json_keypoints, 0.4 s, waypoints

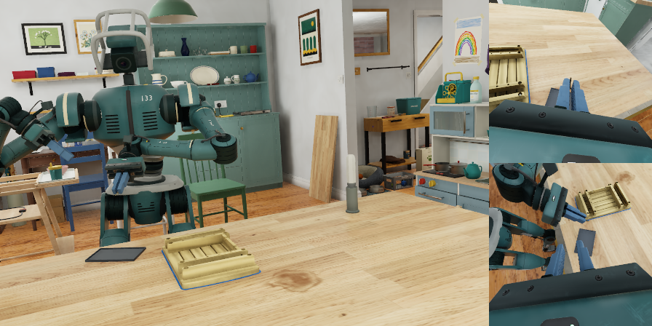R 376 -172 299, 0 70 -71, 99 8 8, 24. L 418 -39 193, 84 -22 -50, -26 -97 0, 6. Base. Camera 1718 126 447, -97 16 -16, 18 98 -8
{"right": {"points": [375.6, -256.9, 384.0, 354.1, -174.3, 296.9, 397.7, -170.7, 300.6]}, "left": {"points": [317.3, -11.8, 252.9, 414.2, -51.1, 192.7, 420.9, -26.0, 192.7]}, "base": [0.0, 0.0, 0.000]}

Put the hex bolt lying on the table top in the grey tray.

{"right": {"points": [375.5, -256.7, 384.2, 353.9, -174.2, 296.9, 397.5, -170.6, 300.6]}, "left": {"points": [317.0, -11.7, 253.0, 414.7, -48.2, 192.9, 419.9, -28.9, 192.9]}, "base": [6.6, 10.3, -0.060]}
